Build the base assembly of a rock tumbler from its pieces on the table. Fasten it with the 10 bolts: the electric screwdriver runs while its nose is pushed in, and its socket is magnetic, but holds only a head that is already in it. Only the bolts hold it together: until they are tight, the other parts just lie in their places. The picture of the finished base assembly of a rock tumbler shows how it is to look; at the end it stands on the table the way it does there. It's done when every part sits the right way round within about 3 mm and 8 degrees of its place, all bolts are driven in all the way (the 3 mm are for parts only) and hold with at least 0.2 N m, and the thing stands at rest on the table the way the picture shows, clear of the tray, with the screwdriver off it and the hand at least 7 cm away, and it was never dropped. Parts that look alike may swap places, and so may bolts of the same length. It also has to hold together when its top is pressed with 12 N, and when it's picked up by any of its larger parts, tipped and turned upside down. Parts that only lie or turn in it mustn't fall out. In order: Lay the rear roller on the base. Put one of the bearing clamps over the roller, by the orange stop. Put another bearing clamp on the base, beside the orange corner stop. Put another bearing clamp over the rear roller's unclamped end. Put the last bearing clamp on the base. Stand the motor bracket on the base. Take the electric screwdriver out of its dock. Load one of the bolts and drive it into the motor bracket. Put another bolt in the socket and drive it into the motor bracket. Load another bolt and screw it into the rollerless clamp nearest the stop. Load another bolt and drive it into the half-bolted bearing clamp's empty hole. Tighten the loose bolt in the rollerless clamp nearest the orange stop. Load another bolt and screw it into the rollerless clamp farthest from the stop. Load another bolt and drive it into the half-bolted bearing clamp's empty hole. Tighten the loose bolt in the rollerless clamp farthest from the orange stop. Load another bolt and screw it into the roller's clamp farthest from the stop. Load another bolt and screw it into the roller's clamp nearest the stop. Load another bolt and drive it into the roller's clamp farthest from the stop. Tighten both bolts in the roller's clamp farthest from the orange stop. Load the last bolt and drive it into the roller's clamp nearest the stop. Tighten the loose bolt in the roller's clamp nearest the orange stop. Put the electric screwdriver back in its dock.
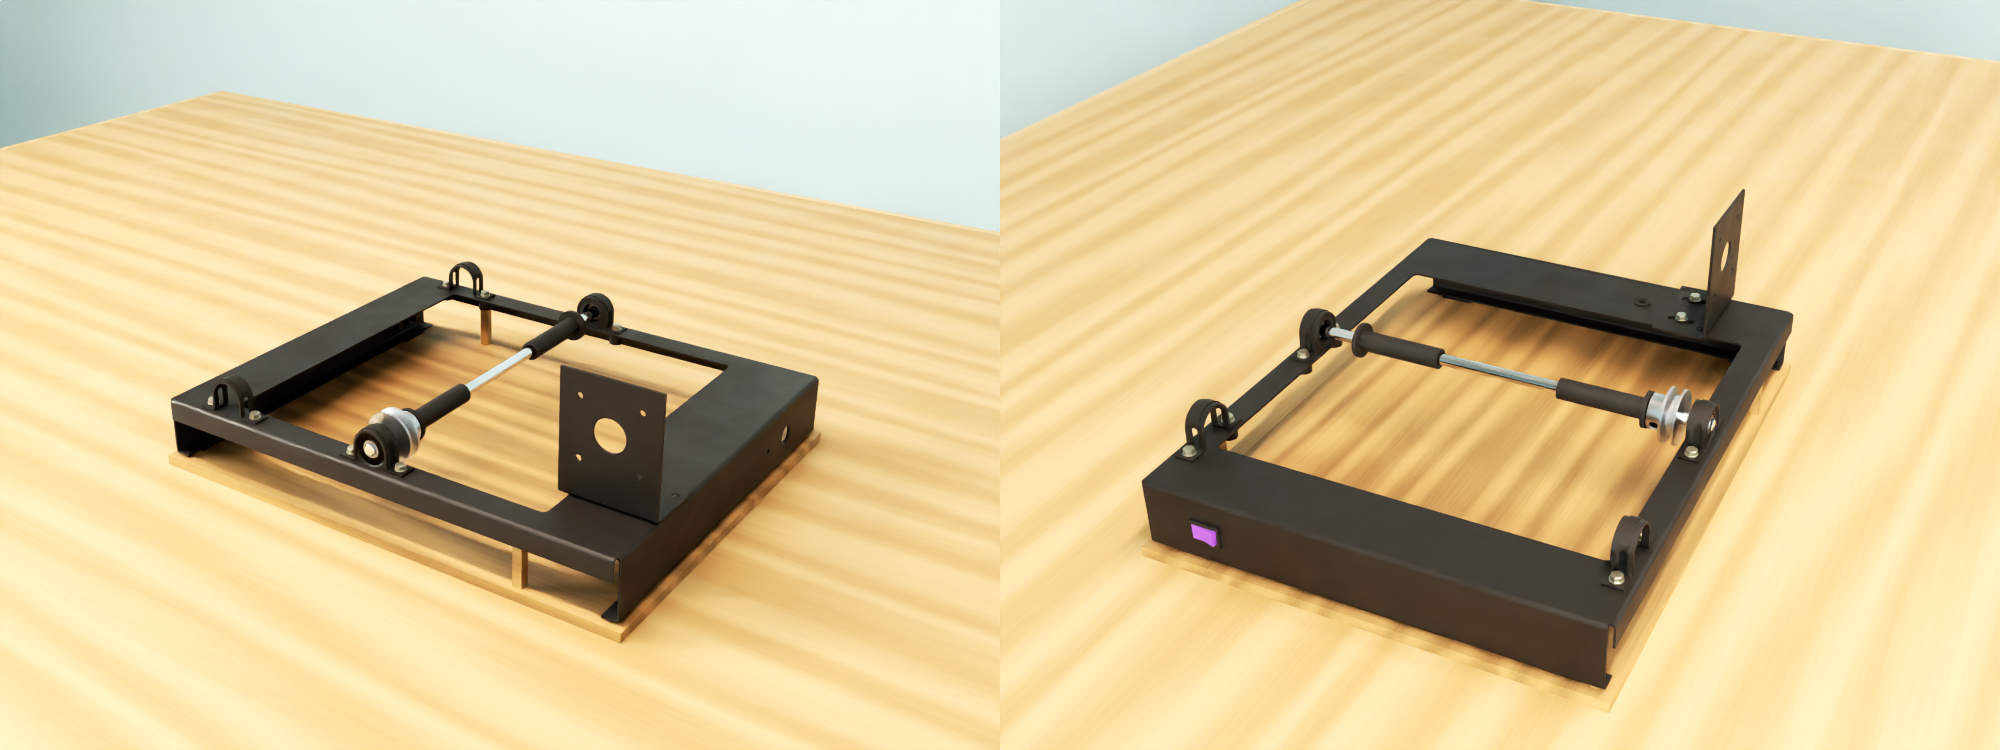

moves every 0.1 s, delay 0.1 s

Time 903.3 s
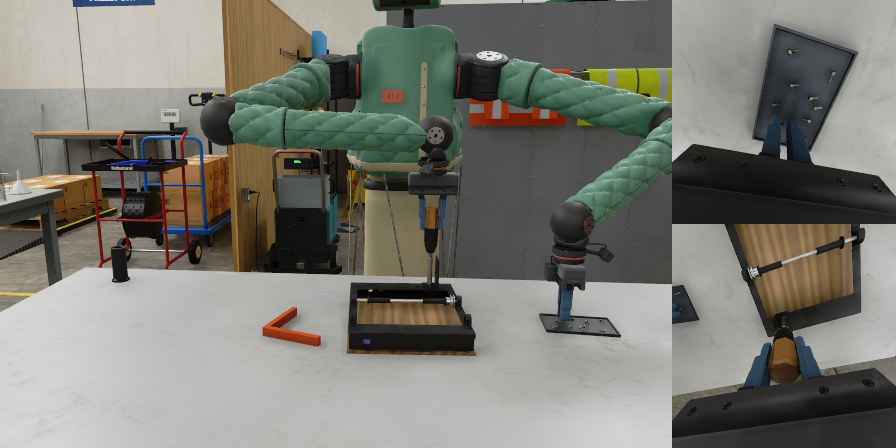C513 R554578558498600499401499513031e431515583 L625623528500600500489500401009e716519600

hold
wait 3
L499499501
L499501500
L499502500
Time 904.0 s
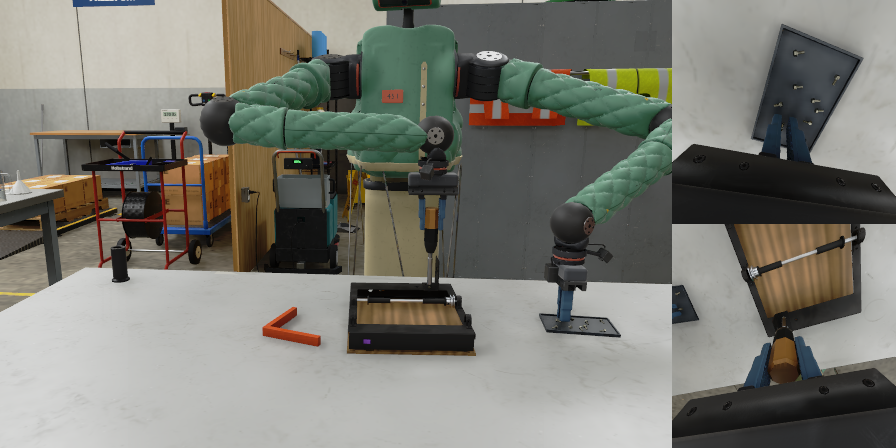C513 R554578558499600499401499513031e431515583 L625624528500600500491500400009e716519600

L499502500
L499502501
L499502501
L499501501
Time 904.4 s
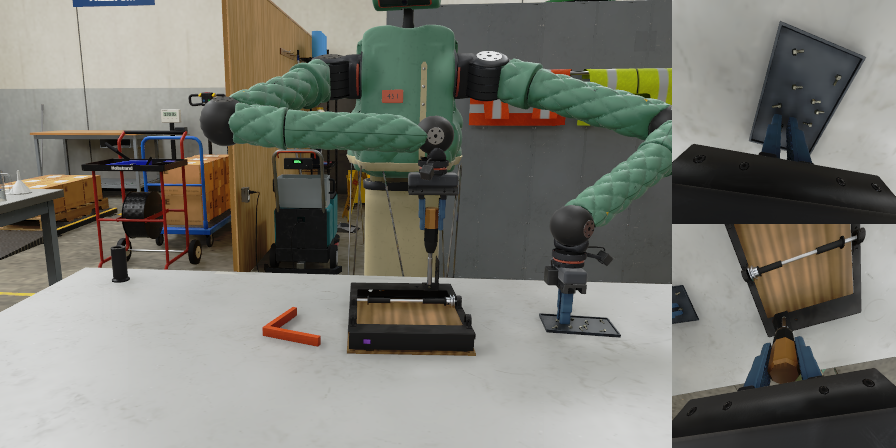C513 R554578558499600499401499513031e431515583 L625625528500600500491500400009e716520600

L499498501
hold
hold
hold
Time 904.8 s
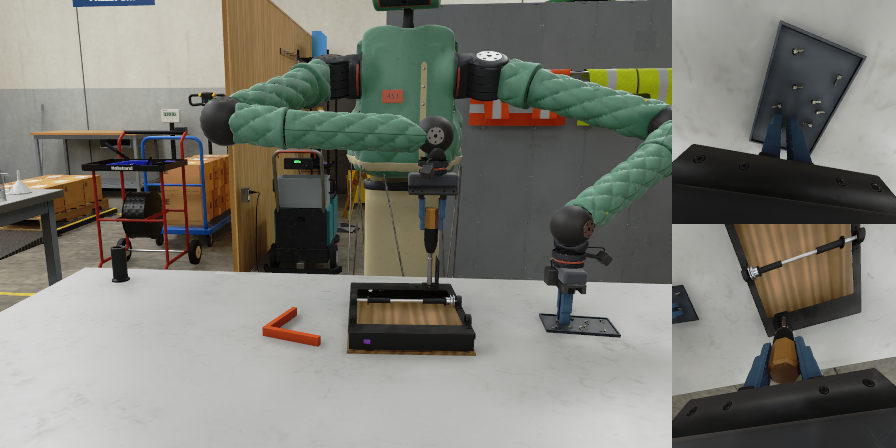C513 R554578558498600499401499513031e431515583 L625625528500600500491501400009e716520600

hold
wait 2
L499498501500500500491
hold
hold
